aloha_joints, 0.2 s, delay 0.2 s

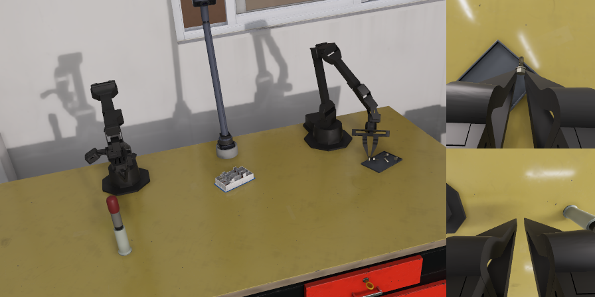R joints 3 -12 110 0 82 91, 353 -454 189, 0 0 -100, 100 4 0, 9. L joints -37 -12 148 50 40 75, 320 540 45, 47 -26 -84, -49 -87 -1, 9. Camera 1875 -343 1095, -86 15 -49, 23 97 -10
[-0.643, -0.207, 2.587, 0.868, 0.701, 1.313, 0.14, 0.055, -0.209, 1.918, 0.001, 1.430, 1.582, 0.14]

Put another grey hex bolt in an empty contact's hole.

[-0.459, -0.164, 2.479, 0.695, 0.721, 1.292, 0.00, 0.055, -0.209, 1.918, 0.001, 1.430, 1.582, 0.14]
